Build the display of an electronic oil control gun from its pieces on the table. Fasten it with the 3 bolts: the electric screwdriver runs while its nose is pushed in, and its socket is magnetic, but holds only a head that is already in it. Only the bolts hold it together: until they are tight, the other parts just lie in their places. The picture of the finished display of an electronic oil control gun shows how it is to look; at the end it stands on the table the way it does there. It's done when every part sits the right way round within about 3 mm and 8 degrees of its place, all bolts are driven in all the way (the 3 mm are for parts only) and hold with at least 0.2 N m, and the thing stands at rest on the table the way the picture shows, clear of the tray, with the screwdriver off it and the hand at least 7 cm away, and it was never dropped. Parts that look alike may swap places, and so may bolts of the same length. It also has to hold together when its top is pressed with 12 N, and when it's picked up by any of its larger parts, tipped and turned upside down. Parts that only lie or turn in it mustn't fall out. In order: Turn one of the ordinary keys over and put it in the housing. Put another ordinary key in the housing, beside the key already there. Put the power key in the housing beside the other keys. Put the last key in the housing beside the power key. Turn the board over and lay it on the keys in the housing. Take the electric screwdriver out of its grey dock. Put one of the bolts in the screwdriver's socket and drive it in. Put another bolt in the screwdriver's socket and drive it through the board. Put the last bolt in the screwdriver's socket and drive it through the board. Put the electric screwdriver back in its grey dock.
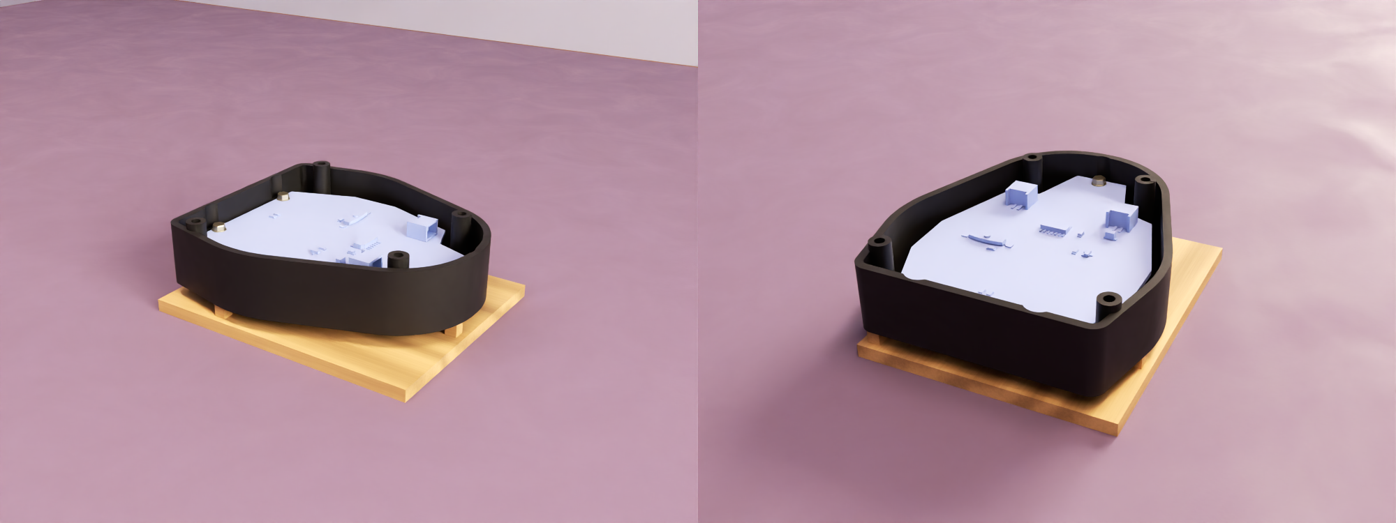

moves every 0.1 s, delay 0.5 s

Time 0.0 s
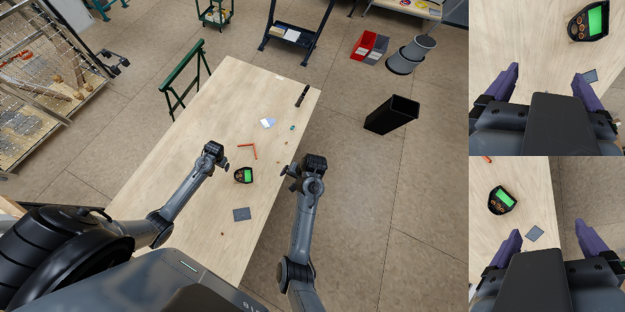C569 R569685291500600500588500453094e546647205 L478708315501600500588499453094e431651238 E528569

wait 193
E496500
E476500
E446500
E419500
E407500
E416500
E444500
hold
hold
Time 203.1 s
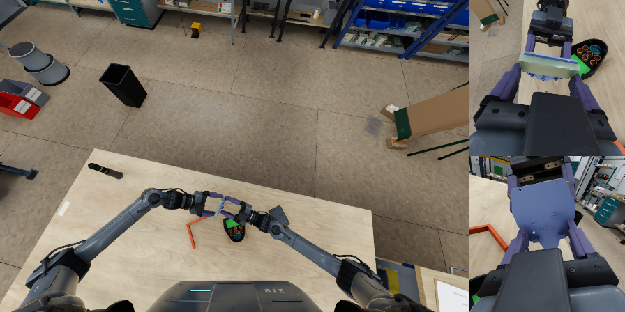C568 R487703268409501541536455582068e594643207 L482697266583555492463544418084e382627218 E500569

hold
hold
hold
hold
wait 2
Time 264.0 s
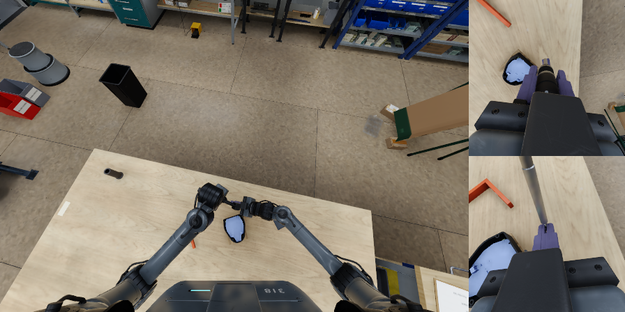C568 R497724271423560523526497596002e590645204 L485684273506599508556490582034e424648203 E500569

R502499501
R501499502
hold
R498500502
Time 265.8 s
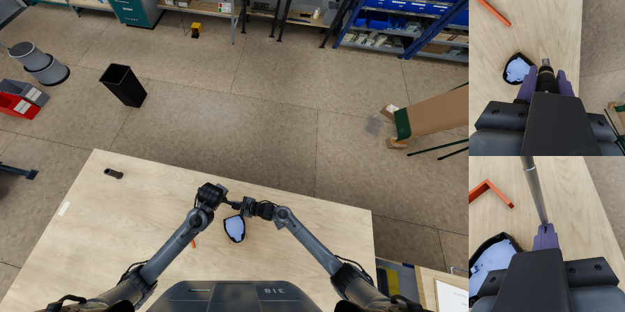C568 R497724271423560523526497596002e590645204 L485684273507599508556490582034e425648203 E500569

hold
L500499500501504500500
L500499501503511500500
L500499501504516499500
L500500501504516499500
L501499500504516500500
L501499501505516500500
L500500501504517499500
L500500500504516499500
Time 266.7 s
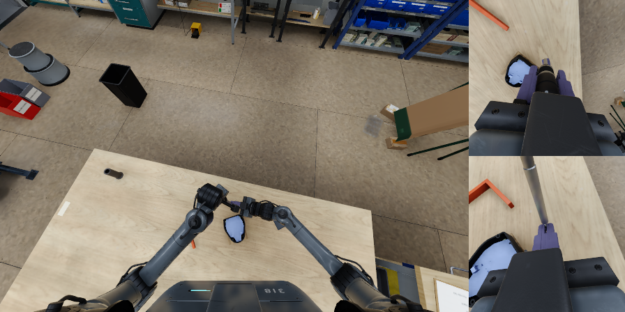C568 R497724271423560523526497596002e590645204 L485684274508599510565487575034e425648202 E500569

L501499500504516500500
L501499501504516500500
L501500501504516499500
L501500500504516499500
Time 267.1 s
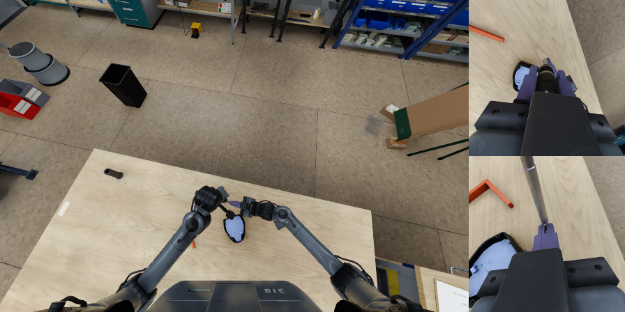C568 R497724271423560523526497596002e590645204 L485684274512598513581482556034e426648197 E500569

L501500500504516500500
L501500500504516500500
L500500501504517499500
L501500500504517499500
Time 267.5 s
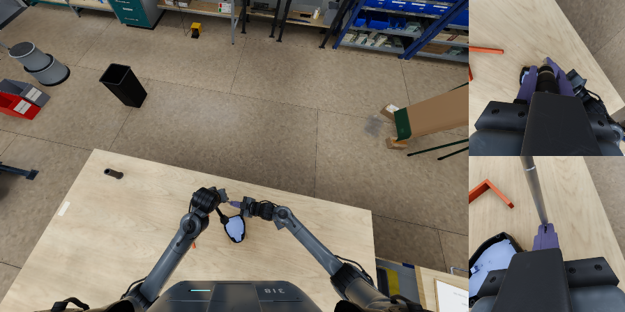C568 R497724271423560523526497596002e590645204 L486684274517597516592479532034e429647191 E500569

L501499500503512500500
L500499500
hold
L499499500500500500500
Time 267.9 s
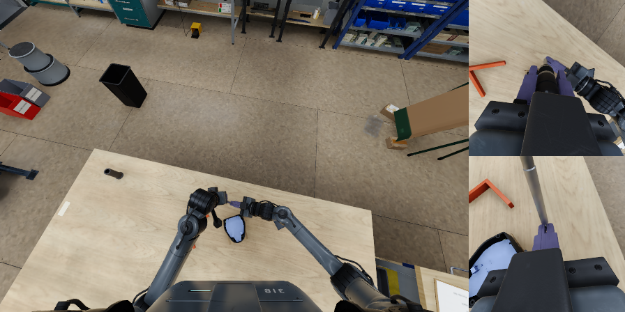C568 R497724271423560523526497596002e590645204 L486684274522596517597477507034e436646185 E500569

L500499500
hold
hold
hold
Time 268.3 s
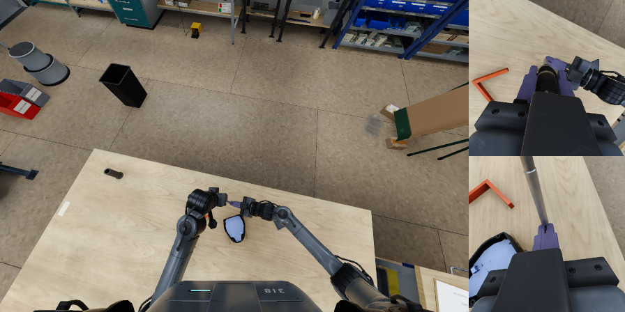C568 R497724271423560523526497596002e590645204 L486684274525595517597476492034e442645181 E500569

hold
hold
hold
hold
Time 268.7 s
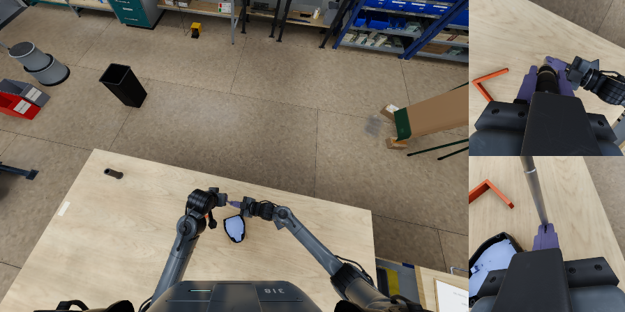C568 R497724271423560523526497596002e590645204 L487684274525595517597476492034e443644181 E500569

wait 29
L499499500500499500500
L499499500498493500500
L499499500497486501500
L499499500496484501500
L498499500496484501500
L499499500496484501500
L499499500496484501500
L500500500496484501500
L499500500496484500500
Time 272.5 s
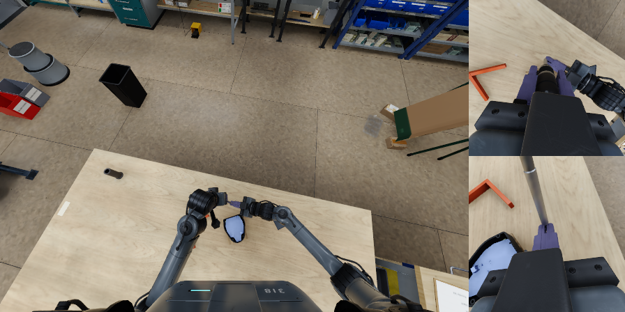C568 R497724271423560523526497596002e590645204 L486684274522596517597476507034e438645183 E500569

L499500499496483500500
L500500499496484501500
L500500500496484501500
L499500500496484500500
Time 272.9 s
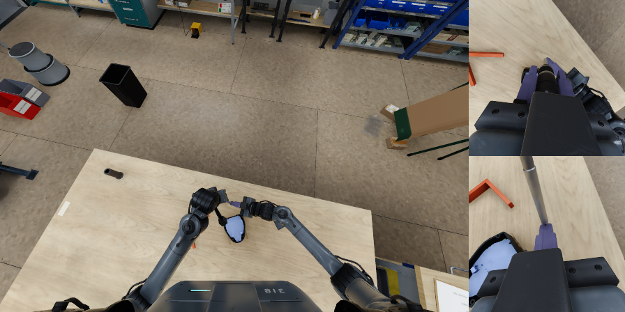C568 R497724271423560523526497596000e590645203 L486684274516597516593479532034e430647190 E500569

L500500500496483500500
L500500499496483501500
L500500500496484501500
L499500500497485500500
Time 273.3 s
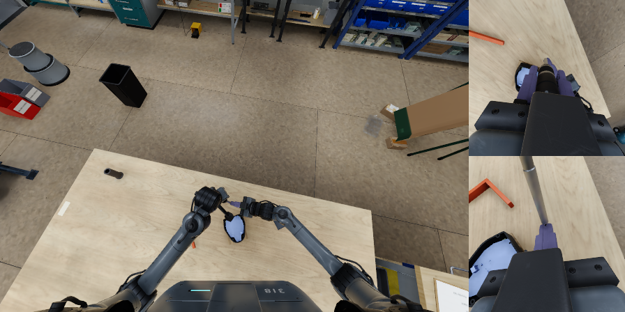C568 R497724271423560523526497596000e590645204 L486684274512598513582483555033e426647196 E500569

L500500500498491500500
hold
hold
R500499500500500501500
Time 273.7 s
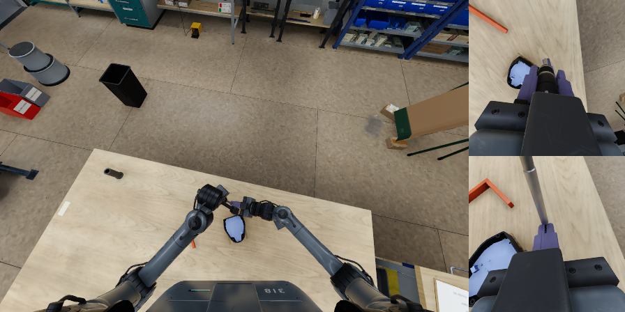C568 R497724271423560523526497596002e590645204 L485684274508599510565488575033e424648201 E500569

R500499500
L500500500
hold
hold
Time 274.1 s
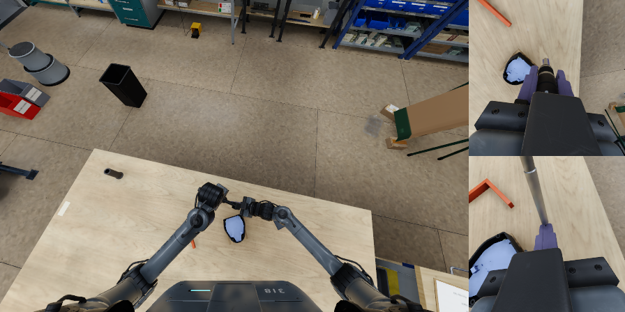C568 R497724271423560523526497596000e590645204 L485684274506600507556491582032e424648203 E500569

hold
R500500500
L500499500
hold
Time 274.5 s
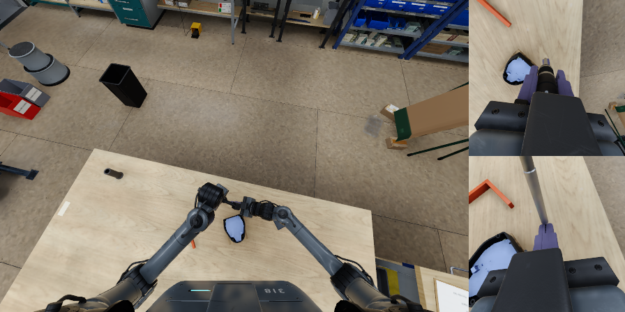C568 R497724271423560523526497596000e590645204 L485684273506600507556490582032e424648203 E500569

hold
hold
hold
hold
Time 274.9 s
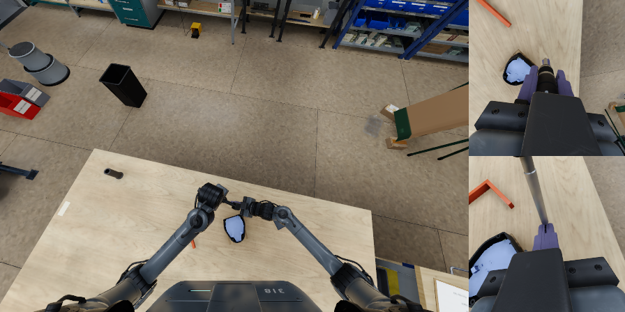C568 R497724271423559523526497596001e590645204 L485685273506600508556490582032e424648203 E500569

hold
hold
hold
hold
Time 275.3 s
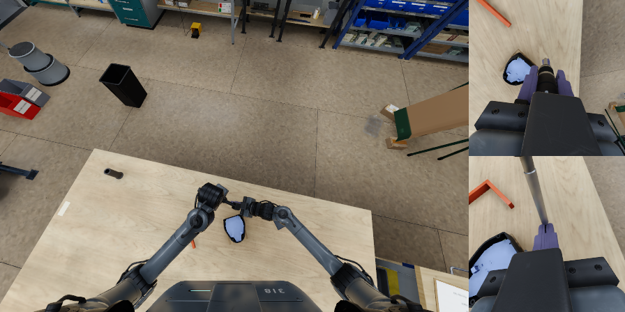C568 R497724271423559523526497596001e590645204 L485685273506599508556490582032e424648203 E500569

hold
hold
hold
hold
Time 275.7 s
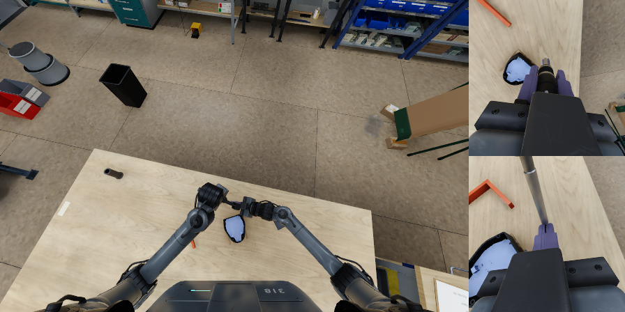C568 R497724271423559523526497596001e590645204 L485685273506600507556490582032e424648203 E500569

hold
hold
hold
hold
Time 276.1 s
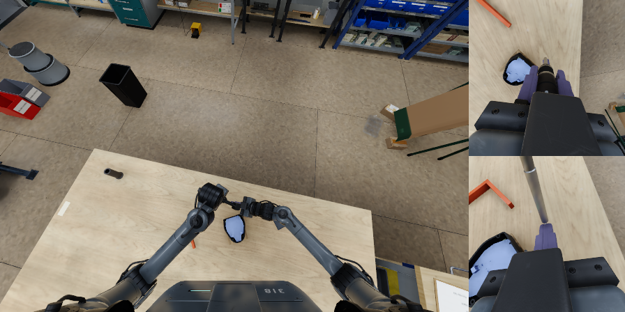C568 R497724271423559523526497596000e590645204 L485685273506600508556490582032e424648203 E500569

hold
hold
hold
hold
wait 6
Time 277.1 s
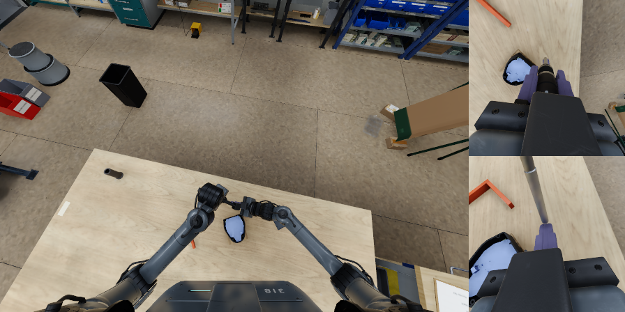C568 R497724271423559523526497596000e590645204 L485685273506599508556490582032e424648203 E500569

hold
hold
hold
hold
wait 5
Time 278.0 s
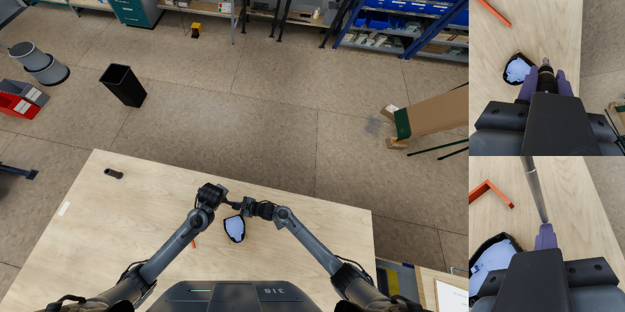C568 R497724271423559523526497596000e590645204 L485685273506600508556490582032e424648203 E500569

hold
hold
hold
R500500500500500500514
R500500500500500500513
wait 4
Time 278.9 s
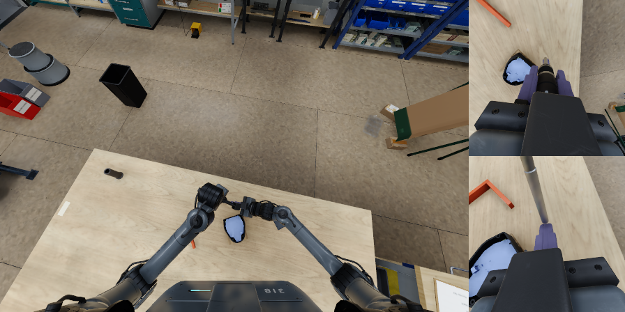C568 R497724271423559523526497596000e590645204 L485685273506600508556490582032e424648203 E500569

hold
R502499500
R504498499
R508496498500499499500 L501499499500501500500
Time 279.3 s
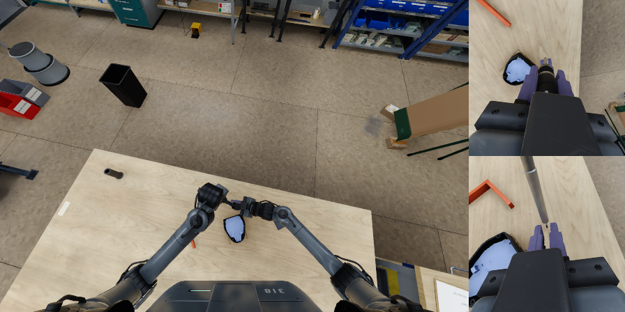C568 R497724271423559523526497596013e590645204 L485685273506599508556490582032e424648203 E500569

R511493496500498499497 L502499496500504500500
R514492495501496498506 L504499492501510500500
R515491494503494497500 L507499487502515500500
R515491493503492496500 L508499483502519500500
R514491492503491496500 L510498480502523501500
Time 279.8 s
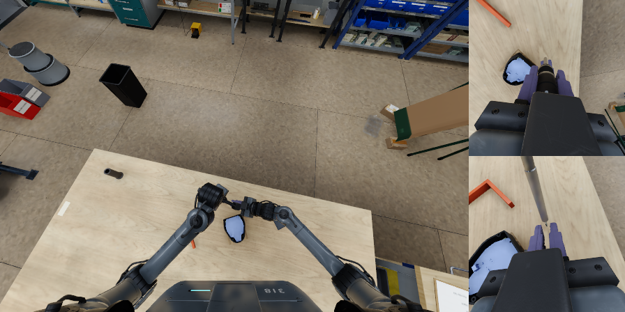C568 R498723270423559523526497597013e591644203 L485685273507599508556490582032e424648203 E500569

R513492492504491496500 L511498479502524501500
R511494491504490496500 L510498479502524501500
R508495489504490496500 L510498478502525501500
R506495490504490496500 L510498479503525500500e493497492
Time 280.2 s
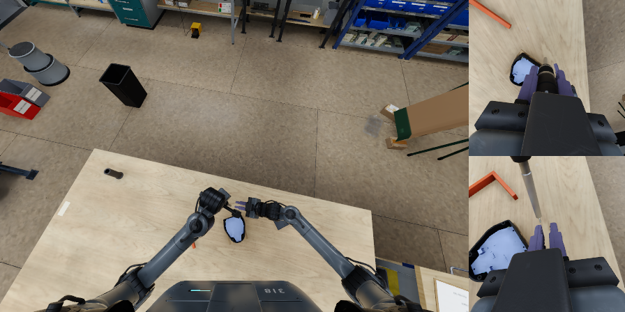C568 R504719268424562519519494598013e597642203 L487685269508599508570489570032e423648201 E500569

R505496489504490496500 L510499479503524500500
R503497488504490496500 L509499478503524501500
R501498488503489496500 L509498479503524501500
R498499487503489497500 L510498479502525501500
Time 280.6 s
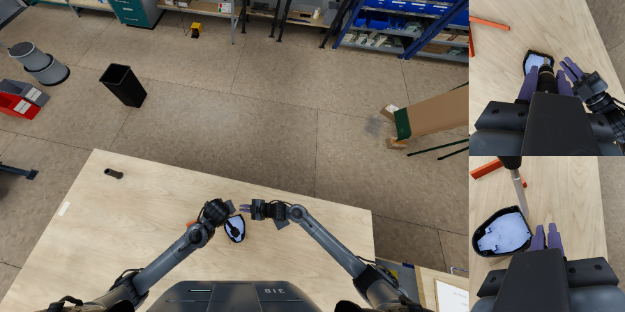C568 R510716264426566511504487599009e604638204 L492684259509599509591488540032e419647199 E500569

R497501487503490497500 L510499479503525501500
R495501485503490497500 L510499478503524501500
R492501486503489497500 L509498479503524501500
R490503485503489497500 L510498479503524501500
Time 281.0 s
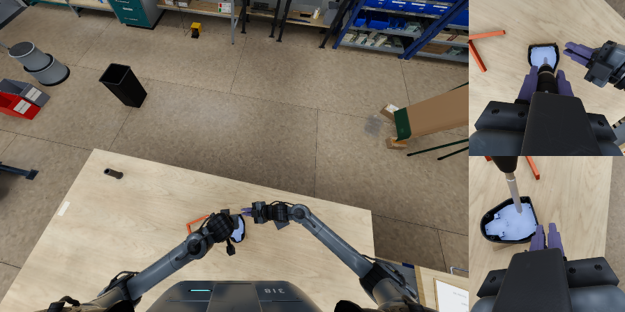C568 R511715259429570504488481597009e608636206 L496684250511599510599489503032e415645197 E500569

R489504484503489498500 L511498479504524501500
R487505483503489498500 L511499479504524502500
R485506484503490498500 L510499479503524502500
R486508485502491498500 L509500481503521501500
